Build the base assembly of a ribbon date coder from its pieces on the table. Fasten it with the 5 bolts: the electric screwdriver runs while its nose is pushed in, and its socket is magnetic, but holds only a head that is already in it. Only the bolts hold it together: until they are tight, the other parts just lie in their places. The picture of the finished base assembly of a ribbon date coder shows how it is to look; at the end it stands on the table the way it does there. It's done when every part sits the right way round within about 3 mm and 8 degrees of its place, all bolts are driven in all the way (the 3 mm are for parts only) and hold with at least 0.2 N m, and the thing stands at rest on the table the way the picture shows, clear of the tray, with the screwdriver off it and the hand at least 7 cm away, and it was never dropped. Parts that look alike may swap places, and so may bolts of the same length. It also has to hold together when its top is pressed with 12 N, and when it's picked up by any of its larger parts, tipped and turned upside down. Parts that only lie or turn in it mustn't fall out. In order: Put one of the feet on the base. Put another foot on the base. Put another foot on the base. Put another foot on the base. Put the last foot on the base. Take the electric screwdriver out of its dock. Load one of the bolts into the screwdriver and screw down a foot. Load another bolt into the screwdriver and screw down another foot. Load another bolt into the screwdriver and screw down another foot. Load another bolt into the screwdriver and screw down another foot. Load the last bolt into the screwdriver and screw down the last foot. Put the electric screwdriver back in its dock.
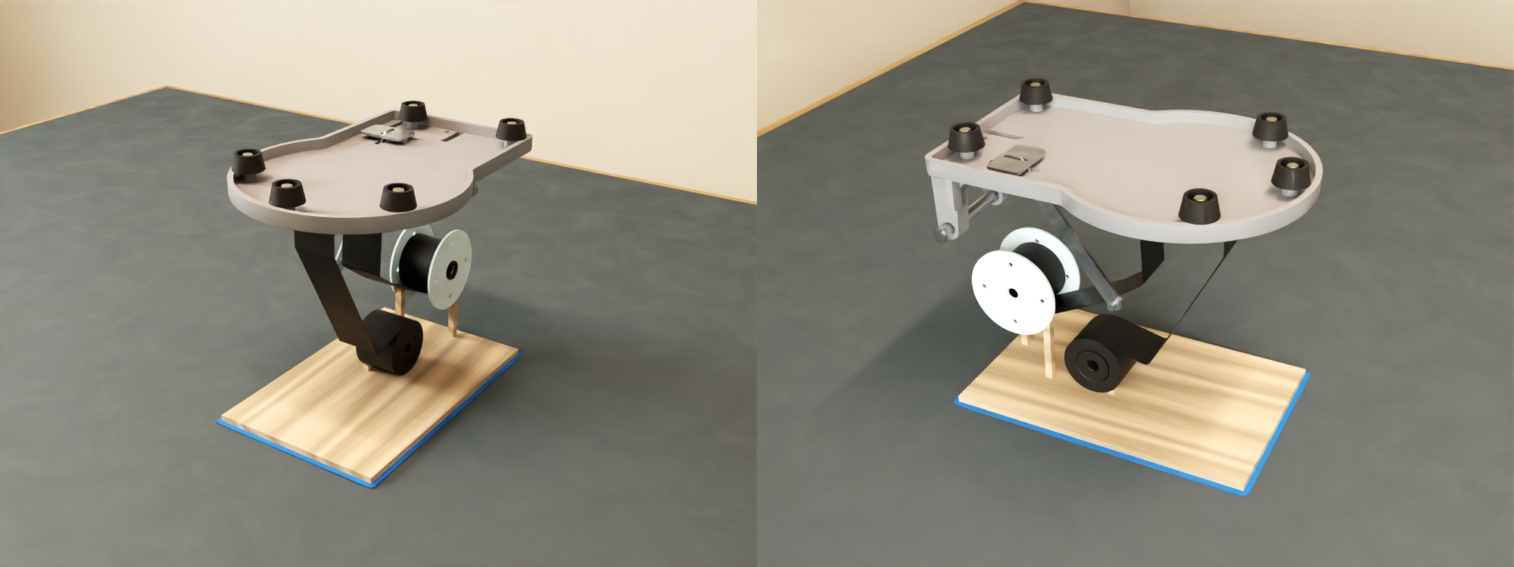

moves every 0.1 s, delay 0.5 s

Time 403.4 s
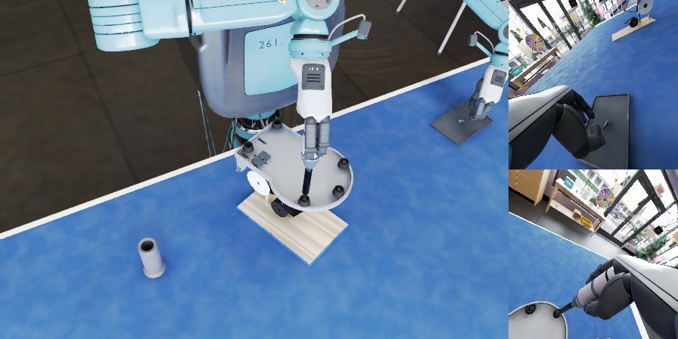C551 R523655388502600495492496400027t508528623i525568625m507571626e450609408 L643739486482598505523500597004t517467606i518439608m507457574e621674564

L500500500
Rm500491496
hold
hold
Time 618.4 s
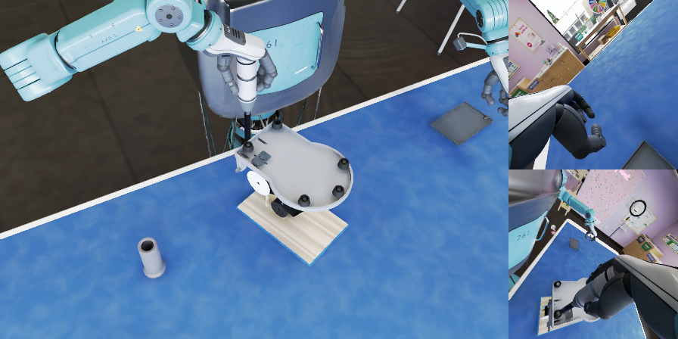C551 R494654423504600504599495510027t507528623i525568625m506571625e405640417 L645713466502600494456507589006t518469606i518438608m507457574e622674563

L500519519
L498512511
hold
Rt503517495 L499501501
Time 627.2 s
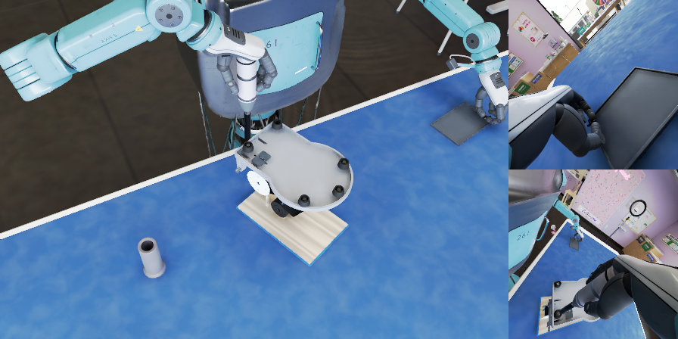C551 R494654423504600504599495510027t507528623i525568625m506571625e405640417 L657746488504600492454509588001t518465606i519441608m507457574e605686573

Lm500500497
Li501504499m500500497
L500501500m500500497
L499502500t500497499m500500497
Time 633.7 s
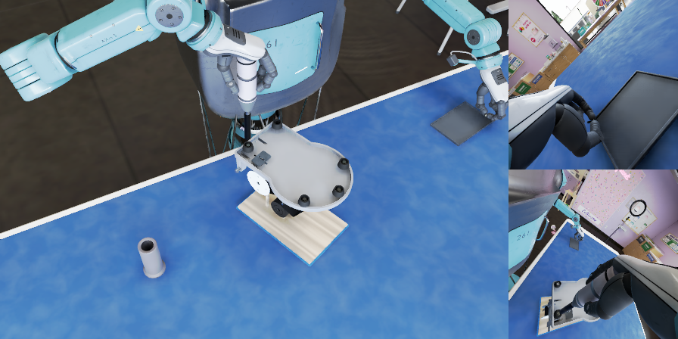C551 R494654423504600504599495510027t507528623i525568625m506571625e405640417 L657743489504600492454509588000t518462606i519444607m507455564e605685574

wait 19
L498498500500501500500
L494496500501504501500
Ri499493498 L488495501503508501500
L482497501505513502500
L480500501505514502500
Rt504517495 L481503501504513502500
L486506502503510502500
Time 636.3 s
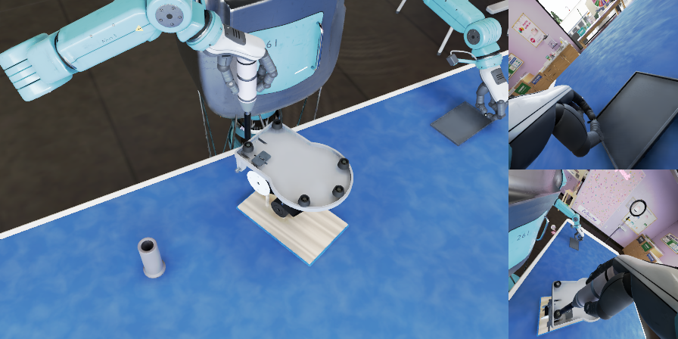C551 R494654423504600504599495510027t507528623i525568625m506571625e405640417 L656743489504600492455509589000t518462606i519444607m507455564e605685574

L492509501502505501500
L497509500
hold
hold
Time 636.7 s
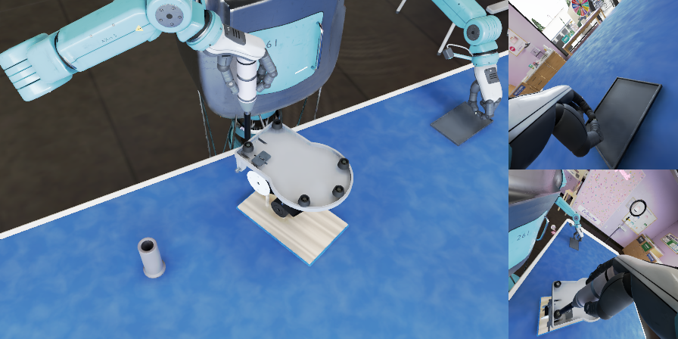C551 R494654423504600504599495510027t507528623i525568625m506571625e405640417 L650741489501600497469503595000t518462606i519444607m507455564e608680576

hold
hold
hold
L500502501
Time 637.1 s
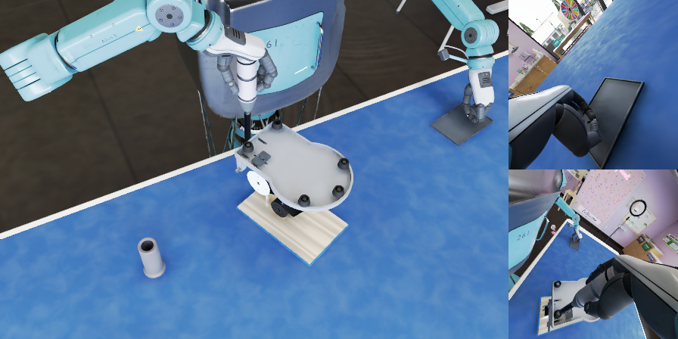C551 R494654423504600504599495510027t507528623i525568625m506571625e405640417 L645745490500600500478500597000t518462606i519444607m507455564e609679575

L500503501
L500503500
L501503500
L501504500
L500504500
L500500500i500503499
L500499501
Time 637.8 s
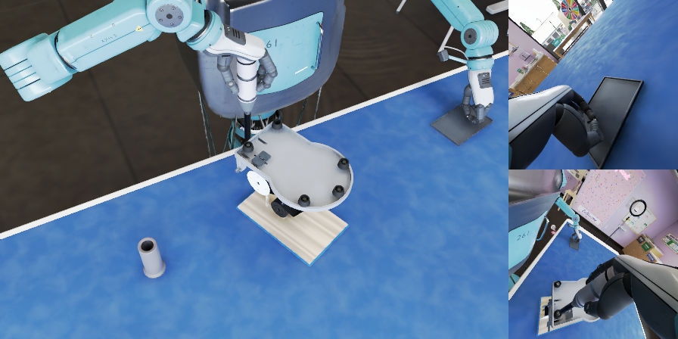C551 R494654423504600504599495510027t507528623i525568625m506571625e405640417 L645746490500600500477500597000t518462606i519444607m507455564e609679575

hold
hold
Lt500497498
hold
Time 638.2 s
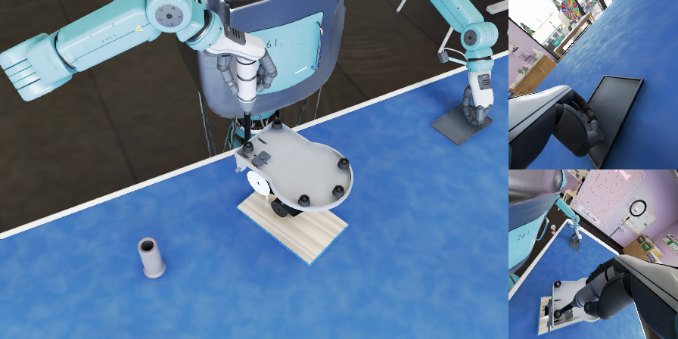C551 R494654423504600504599495510027t507528623i525568625m506571625e405640417 L646746490500600500478500597000t518462606i519444607m507455564e609680575

hold
hold
hold
hold
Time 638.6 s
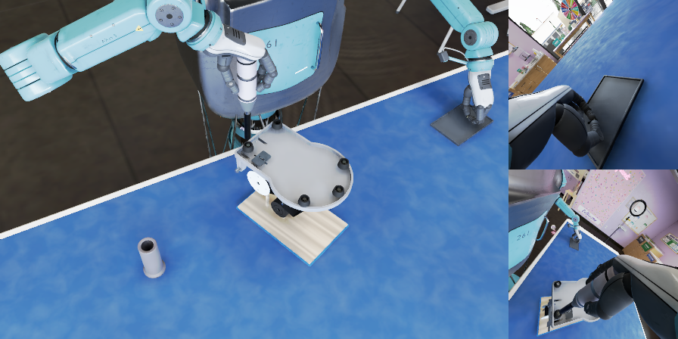C551 R494654423504600504599495510027t507528623i525568625m506571625e405640417 L646746490500600500478500597000t518462606i519445607m507455564e609679575

hold
hold
hold
Ri498493498
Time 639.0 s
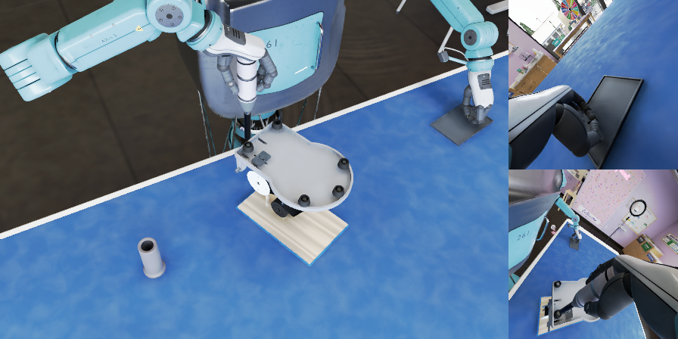C551 R494654423504600504599495510027t507528623i525568625m506571625e405640417 L646746490500600500478500597000t518462606i519445607m507455564e609679575

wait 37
Lt501496498
hold
hold
hold
hold
hold
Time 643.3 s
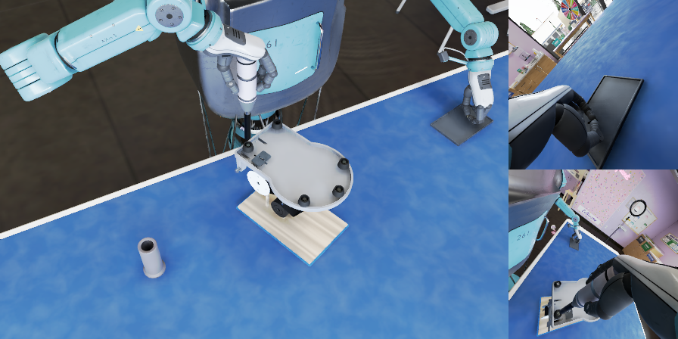C551 R494654423504600504599495510027t507528623i525568625m506571625e405640417 L646746490500600500478500597000t518462606i519445607m507455564e609679575

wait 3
Lt500497498
Lt500499499i500501500
Lt500501500i500499500
Lt500501500
Lt500502500i500498500
Lt500503500i499497500
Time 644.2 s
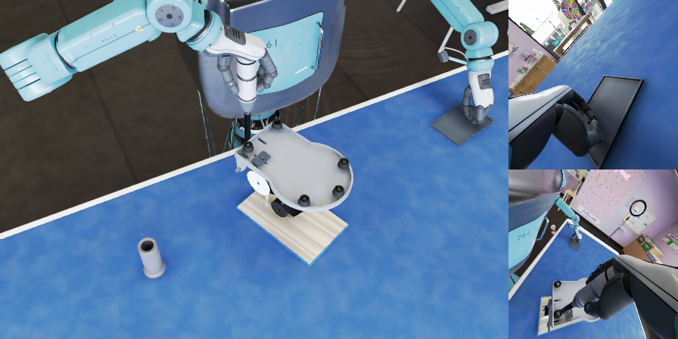C551 R494654423504600504599495510027t507528623i525568625m506571625e405640417 L646746490500600500478500597000t518461606i519445607m507455564e609679575

Lt500504500i499496500m500500501
Lt500505500i499495500m500501505
Lm500500506
Lm500500506
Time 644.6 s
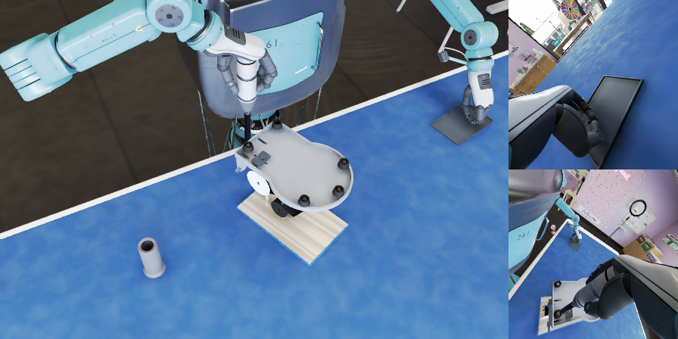C551 R494654423504600504599495510027t507528623i525568625m506571625e405640417 L646746490500600500478500597000t518463606i519444607m507455564e609679575

Lm500500505
L500496500m500501504
L500490500
L500485500
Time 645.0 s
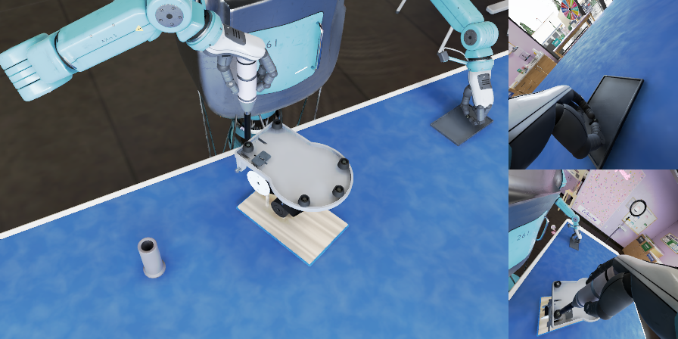C551 R494654423504600504599495510027t507528623i525568625m506571625e405640417 L646746490500600500478500597005t518467606i518439607m507456567e609679575

L500483500t500499500m499500501
L503480501499500503500i500501500
L508476502499500507500t500497499i500502499m500500497
L511478503498500509500t500497499i501503499
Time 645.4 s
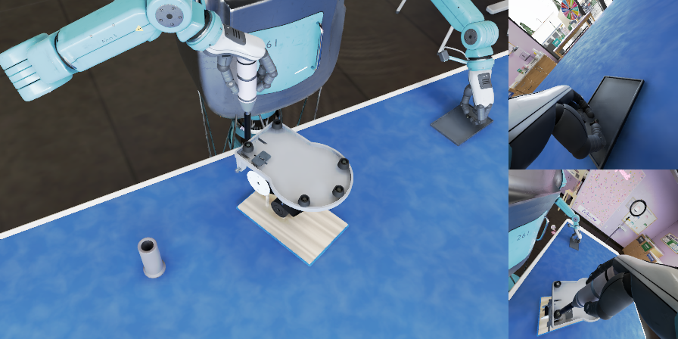C551 R494654423504600504599495510027t507528623i525568625m506571625e405640417 L646745490500600500477500597006t518469606i518438607m507456573e609679575

L510485502498501510500t500497499m500500497
L508495502498501508500m500500497
L507501501498500505500i500501500m500500497
L503504501499499503500t499502501i499499501m500500499
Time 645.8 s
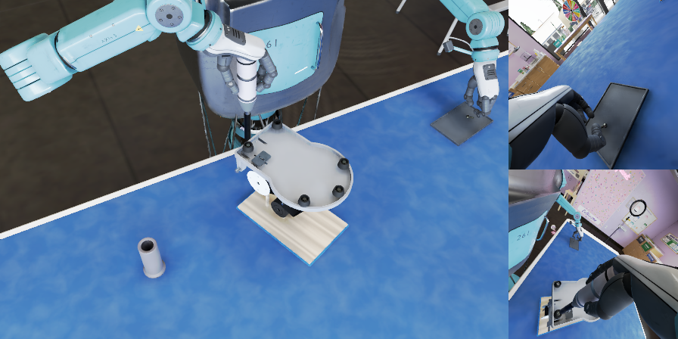C551 R494654423504600504599495510027t507528623i525568625m506571625e405640417 L646737490497600499477500597005t518468606i518438607m506457574e610677576

Lm500500506
Lt500502501m500500506
hold
hold
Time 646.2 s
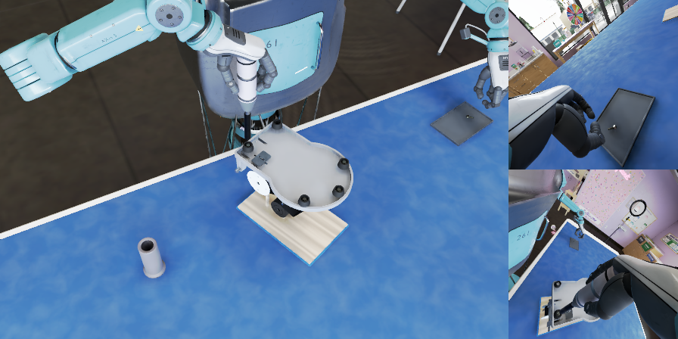C551 R494654423504600504599495510027t507528623i525568625m506571625e405640417 L650732491486599497478500598001t518465605i519440606m506457570e613674575

hold
hold
hold
hold
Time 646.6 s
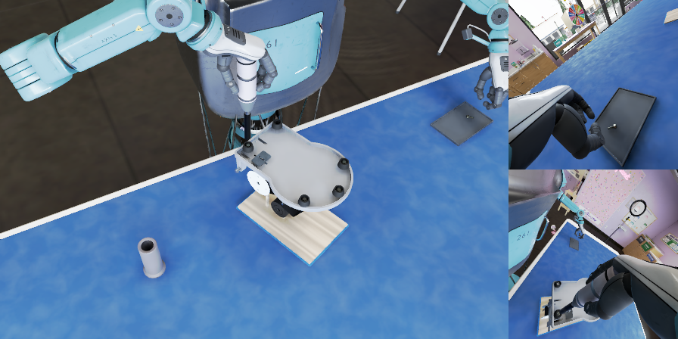C551 R494654423504600504599495510027t507528623i525568625m506571625e405640417 L650733491483598496478500597003t518467606i518439607m506457574e613675574

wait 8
L500503500
L497509499
L495514497
L495517496
L495518496
L496518498
L497516499
L499512500
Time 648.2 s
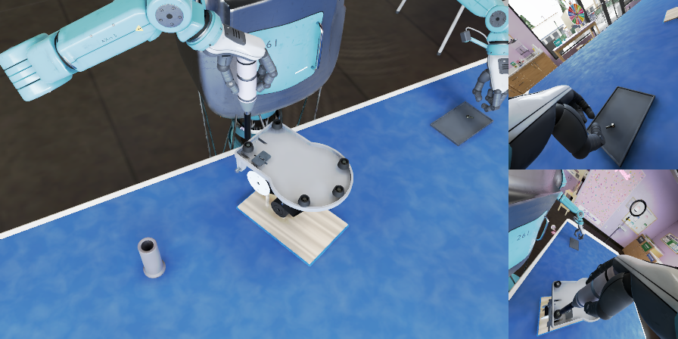C551 R494654423504600504599495510027t507528623i525568625m506571625e405640417 L649736491483598496478500597003t518467606i518439607m506457574e613675574

L499508500
hold
hold
hold
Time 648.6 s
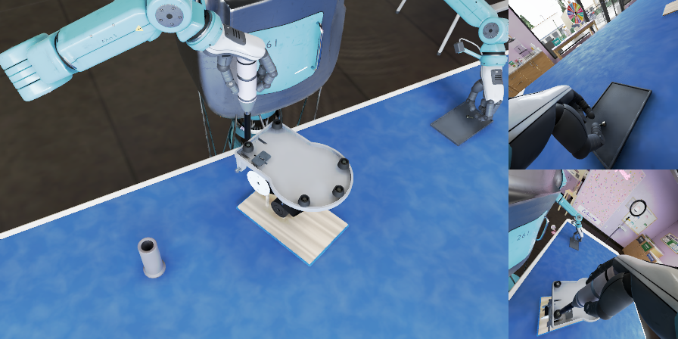C551 R494654423504600504599495510027t507528623i525568625m506571625e405640417 L648743489483598496478500597003t518467606i518439607m506457574e613678572

hold
hold
L500501501
L500503501
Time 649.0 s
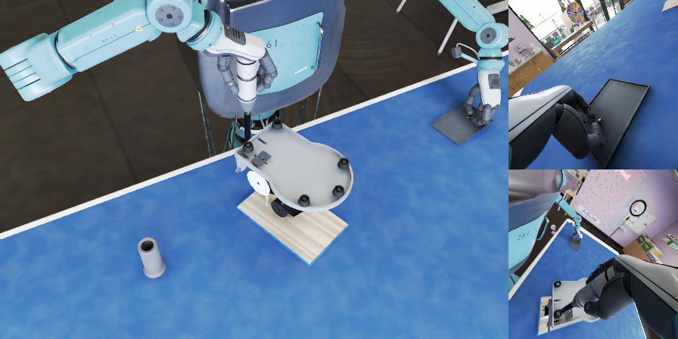C551 R494654423504600504599495510027t507528623i525568625m506571625e405640417 L647746489483598496478500597003t518467606i518439607m506457574e612680572

L500504500
L500504500
L500505501
L500507501
L500500500i500500501
hold
Lt499501501
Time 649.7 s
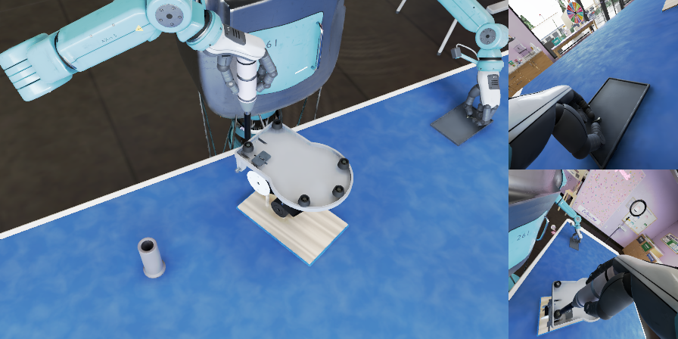C551 R494654423504600504599495510027t507528623i525568625m506571625e405640417 L647747489483598496478500597003t518467606i518439607m506457574e612680571

hold
hold
hold
L500501501t500499501i500502501
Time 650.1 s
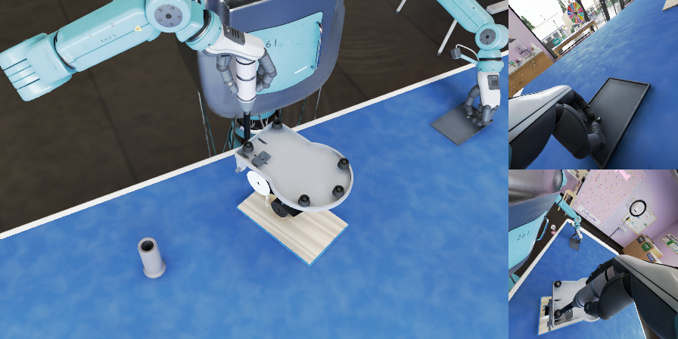C551 R494654423504600504599495510027t507528623i525568625m506571625e405640417 L647747489483599496478500597003t518466606i518439607m506457574e612680571

L499501501t500499500i500501500
Lt500497499i500503499m500500498
L500502501t501494497i501505497m500500497
Lm500500497
L500501500m500500497
L500501499t500498500i500502500m500500497
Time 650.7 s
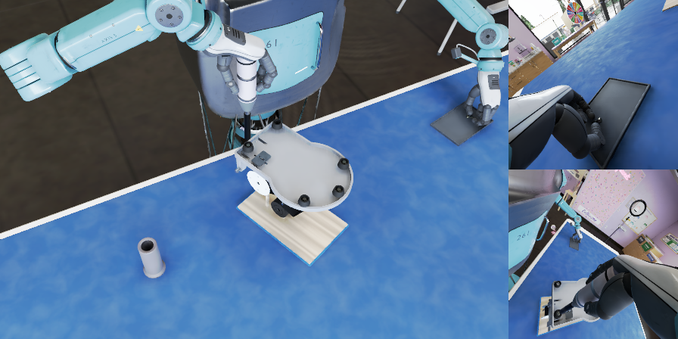C551 R494654423504600504599495510027t507528623i525568625m506571625e405640417 L647747489483598496478500597003t518467606i518440608m506457574e612680571

L500501500i500502500m500500497
L500502500t500498500m500500497
Lt500499500m500500497
Lt500500501i500501501m500500497
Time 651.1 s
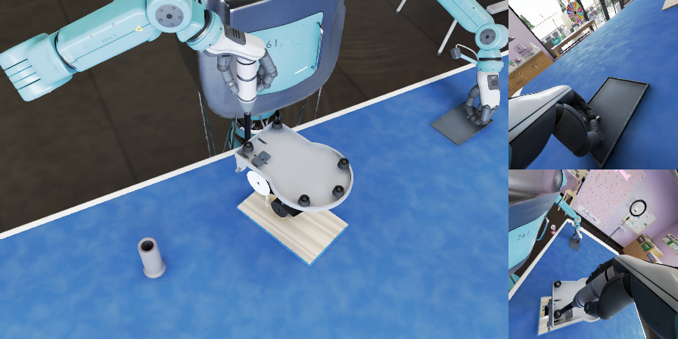C551 R494654423504600504599495510027t507528623i525568625m506571625e405640417 L647747490483598496478500597000t518461604i519445606m506457571e612680572

Li500500501m500499498
Lm500499500
Lt500498499i500501499
L499502501t500499500i500501500
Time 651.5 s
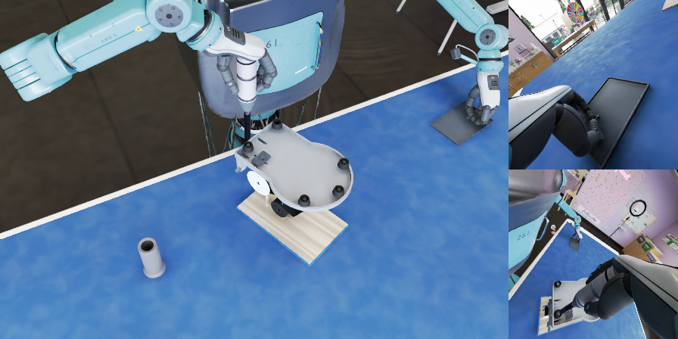C551 R494654423504600504599495510027t507528623i525568625m506571625e405640417 L647747489483598496478500597000t518460604i519446606m507457568e612680571

Lt500498500
Li500502500
hold
Lt500498499
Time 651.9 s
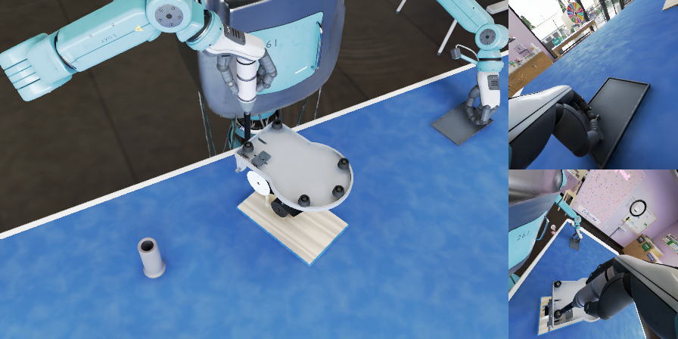C551 R494654423504600504599495510027t507528623i525568625m506571625e405640417 L647747489483598496478500597000t518461605i519446606m507456565e612680571

Lt500497499i501503499m500500499
Lt500496499
Li501504499m500500498
L500501501e490516496
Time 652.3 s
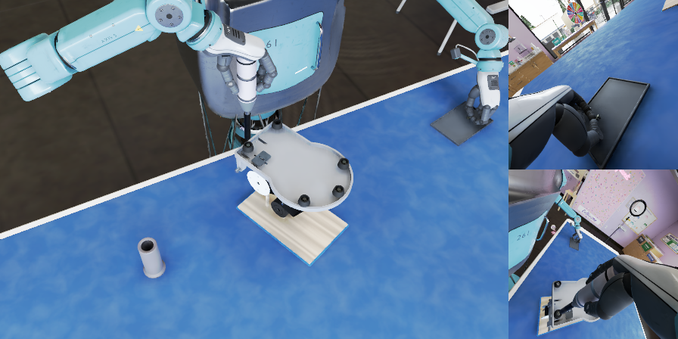C551 R494654423504600504599495510027t507528623i525568625m506571625e405640417 L647747490483598496478500597000t518460605i519446606m507456566e612680572

L500498501t500497499i500503499m500499498
L499495500t500498499
L499492500
L500491500t500497499
hold
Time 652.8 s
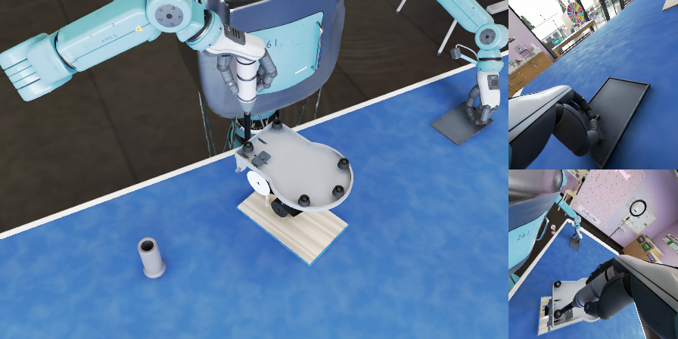C551 R494654423504600504599495510027t507528623i525568625m506571625e405640417 L647747490483599496478500597000t518460605i520446607m507456564e612680572

Lm500500501
hold
hold
hold
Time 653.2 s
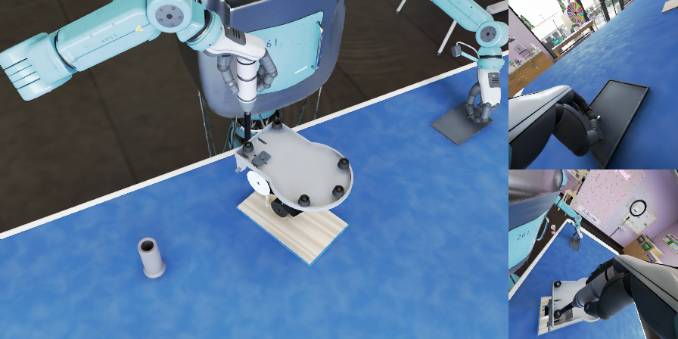C551 R494654423504600504599495510027t507528623i525568625m506571625e405640417 L647745490483598496478500597000t518460605i519446607m507455563e609684571

hold
Lm500501501
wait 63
Lt501498499
hold
hold
hold
hold
hold
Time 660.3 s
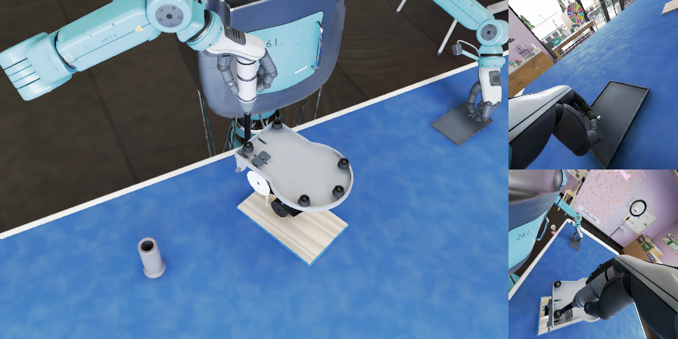C551 R494654423504600504599495510027t507528623i525568625m506571625e405640417 L647744490483598496478500597000t518460606i519446607m507456564e609683572

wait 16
Lt500494497i501506497m500500501
Lt501489493i502511493
Lt502486491i503513491m500499500
Lm500499499
Lt502485491i503513491m500500498
Li503513491
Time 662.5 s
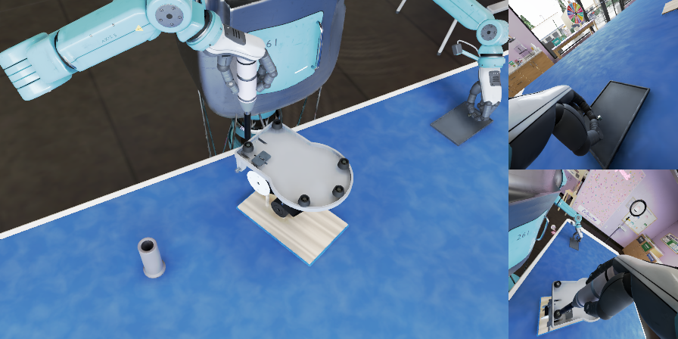C551 R494654423504600504599495510027t507528623i525568625m506571625e405640417 L647744490483598496478500597000t518460606i519446607m507456564e609683572

Lm500500499
hold
R501494500500501500500 L498497498500500502500t502486491
R504486499501503500500 L494492493499500504500
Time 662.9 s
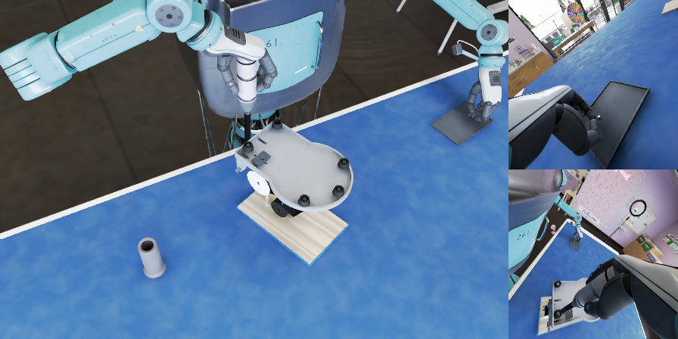C551 R494654423504600504599495510027t507528623i525568625m506571625e405640417 L647744490483598496478500597000t518460605i519447607m507455564e609683572

R510480498501507500500 L488488485498500508500
R517480498502512500500 L482486477497500513500
R522485499503516499500 L478486471496500516500
R524491499504518499500 L476488469496500518500
R524495500503518499500 L474490468496500519500
